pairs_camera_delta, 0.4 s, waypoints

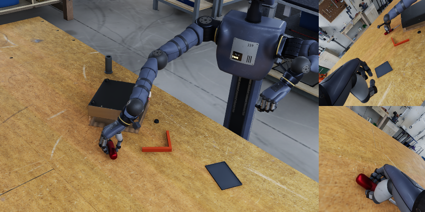R -207 191 1750, -5 86 51, -95 12 -29, 25, tips 16 26 124, 21 67 125, 4 65 125, -13 64 122, -28 65 109. L 422 22 1607, -7 83 55, 90 -19 39, 2, tips 18 -34 106, 18 -60 108, 7 -43 75, -10 -40 66, -21 -39 59. Base. Camera 1152, 6 -83 -55

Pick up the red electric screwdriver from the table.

R: position x=+0 y=-1 z=+0 rotation rx=-0.1 ry=+0.1 rz=+0.1 grip=-17 thumb thumb_x=+3 thumb_y=+35 thumb_z=-14 index index_x=-1 index_y=-20 index_z=-6 middle middle_x=+1 middle_y=-12 middle_z=-5 ring ring_x=+1 ring_y=-7 ring_z=-2 little little_x=+0 little_y=-1 little_z=+0 | L: position x=+0 y=+0 z=+0 thumb thumb_x=+0 thumb_y=+0 thumb_z=+0 index index_x=+0 index_y=+0 index_z=+0 middle middle_x=+0 middle_y=+0 middle_z=+0 ring ring_x=-1 ring_y=+0 ring_z=-1 little little_x=+0 little_y=+0 little_z=-1 | base forward=+0 left=+0 turn_left=+0.0
